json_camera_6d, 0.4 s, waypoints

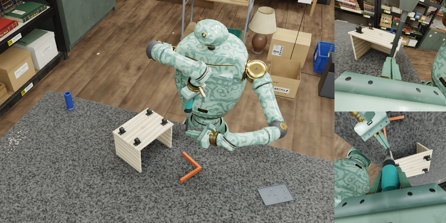R 90 -32 1504, -19 60 78, -72 45 -53, 37. L 102 103 1609, -85 -14 50, 49 -57 66, 2. Base. Camera 2087, 2 -75 -66
{"right": {"position": [0.090, -0.032, 1.504], "rotation": [0.664, 0.663, -0.345, -0.722, 0.449, -0.527], "gripper": 0.037}, "left": {"position": [0.102, 0.103, 1.609], "rotation": [-0.194, -0.808, -0.556, 0.487, -0.571, 0.661], "gripper": 0.002}, "base": [0.000, 0.000, 0.000]}

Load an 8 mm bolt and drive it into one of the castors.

{"right": {"position": [0.094, -0.033, 1.505], "rotation": [0.190, 0.824, -0.534, -0.979, 0.119, -0.165], "gripper": 0.000}, "left": {"position": [0.102, 0.103, 1.609], "rotation": [-0.192, -0.808, -0.557, 0.486, -0.571, 0.661], "gripper": 0.000}, "base": [0.000, 0.000, 0.000]}
